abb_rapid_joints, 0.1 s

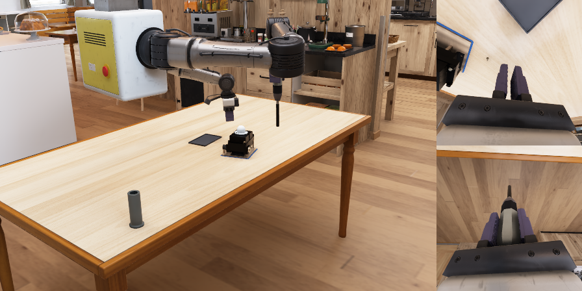R joints 86 68 -78 121 93 -98 120, 429 -331 396, 1 0 -100, 92 39 1, 30. L joints 66 22 -89 65 73 -70 5, 616 145 109, 4 -4 -100, 64 77 0, 10. Torso joints 430. Base. Camera -756 -1434 733, 60 73 -34, 77 -64 -3
T_ROB_R: MoveAbsJ [86.4,67.8,-78.4,120.8,92.9,-97.6,120.3], vmax, fine, tool0;
T_ROB_R: g_MoveTo 30.5;
T_ROB_L: MoveAbsJ [66.2,22.3,-89.2,64.7,73.0,-70.1,4.8], vmax, fine, tool0;
T_ROB_L: g_MoveTo 10.0;
Set_torso [429.8];
Set_base [0.0,0.0,0.0];

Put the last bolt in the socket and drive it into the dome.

T_ROB_R: MoveAbsJ [86.5,67.7,-78.4,120.8,93.0,-97.7,120.4], vmax, fine, tool0;
T_ROB_R: g_MoveTo 0.0;
T_ROB_L: MoveAbsJ [66.2,22.4,-89.3,64.9,72.9,-70.0,4.8], vmax, fine, tool0;
Set_base [0.0,0.0,-5.0];
